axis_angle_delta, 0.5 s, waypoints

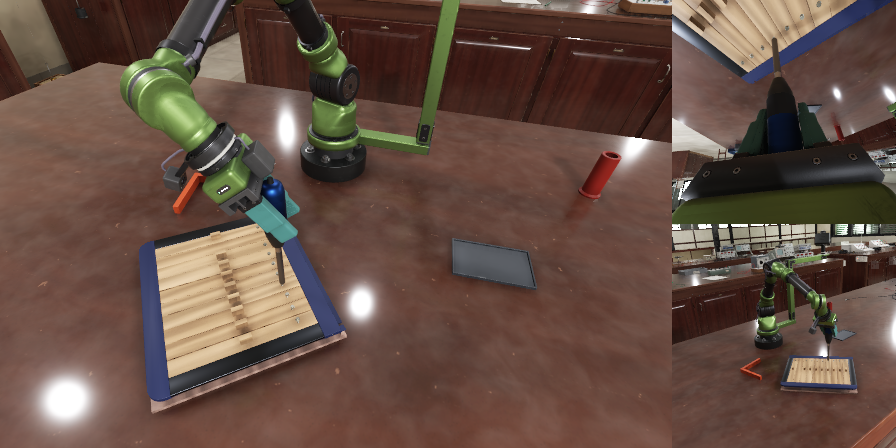R 430 58 173, -18 55 -82, -95 -31 1, 40. Camera 785 231 508, -72 -20 -66, -29 96 2

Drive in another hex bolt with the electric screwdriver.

position: 0.0 0.0 -0.4; rotation: 0.75 -0.14 -0.64 0.1; gripper: 3.0
